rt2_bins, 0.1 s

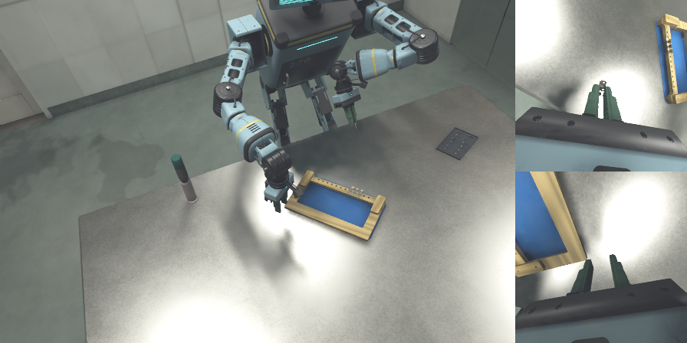R 663 -367 86, 1 -2 -100, 61 -79 2, 31. L 394 48 72, 59 1 -81, 35 -90 25, 9. Base. Camera 1449 -591 1197, -65 14 -75, 34 93 -12

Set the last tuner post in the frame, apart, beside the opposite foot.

0 128 128 128 128 128 128 184 128 128 128 128 128 128 255 127 114 128
